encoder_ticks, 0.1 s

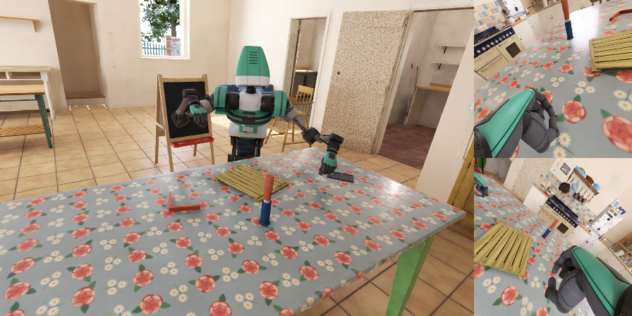R joints 53 54 -11 113 75 -79 -1, 552 -241 1009, 21 14 -97, 79 55 25, 1, tips 18 35 106, 18 59 108, 6 44 74, -10 40 66, -21 39 59. L joints 30 47 6 86 66 -76 -7, 563 419 800, -5 -28 -96, -99 10 2, 0, tips 18 -40 106, 19 -53 108, 7 -45 63, -11 -43 56, -22 -42 51. Torso joints 169. Base. Camera 1931 0 1424, -92 -3 -38, -6 100 6
2652,2666,1924,3335,2903,1152,2036,1,18,35,106,18,59,108,6,44,74,-10,40,66,-21,39,59,2385,2580,2122,3031,2797,1180,1970,0,18,-40,106,19,-53,108,7,-45,63,-11,-43,56,-22,-42,51,169,0,0,2048

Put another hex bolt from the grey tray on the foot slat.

2652,2666,1925,3335,2903,1152,2036,2,18,34,106,18,59,108,6,44,74,-10,41,65,-21,39,59,2418,2558,2083,3027,2804,1169,1958,0,19,-44,103,20,-48,105,7,-45,63,-11,-44,56,-22,-42,51,169,0,0,2048
